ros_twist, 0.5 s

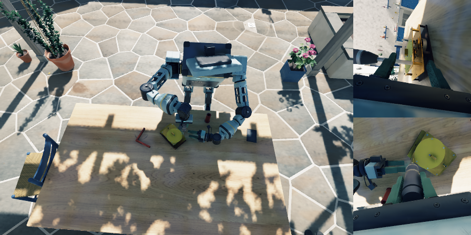R 535 -135 1006, 0 2 -100, 0 -100 -2, 34. L 517 -82 838, -22 -96 -17, 4 16 -99, 66. Base. Camera 1157 -151 2187, -50 -3 -86, -6 100 0

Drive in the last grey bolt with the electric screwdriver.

right_twist: {linear: {x: 0.000, y: 0.000, z: 0.000}, angular: {x: 0.00, y: 0.00, z: 0.00}}
right_gripper: {position: 0.024}
left_twist: {linear: {x: 0.000, y: 0.000, z: 0.000}, angular: {x: 0.00, y: 0.00, z: 0.00}}
left_gripper: {position: 0.066}
cmd_vel: {linear: {x: 0.000, y: 0.000}, angular: {z: 0.000}}
